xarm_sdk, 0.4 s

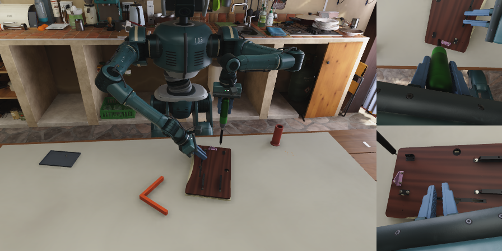R 433 58 819, 0 68 -73, 100 0 0, 12. L 362 150 1003, 0 0 -100, -21 -98 0, 32. Base. Camera 1277 -112 1543, -83 10 -55, 10 99 2
right.set_servo_cartesian([432.6, 58.4, 819.3, -180.0, -42.9, 89.9])
right.set_gripper_position(92)
left.set_servo_cartesian([362.1, 149.6, 1002.9, -180.0, -0.2, -12.1])
left.set_gripper_position(250)
base.move(0.0, 0.0, 0.0)

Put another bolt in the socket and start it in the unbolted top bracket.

right.set_servo_cartesian([432.2, 80.9, 792.6, -180.4, -40.5, 89.9])
left.set_servo_cartesian([358.9, 168.6, 981.2, -179.8, -0.1, -12.1])
left.set_gripper_position(1)
base.move(0.0, 0.1, 0.0)
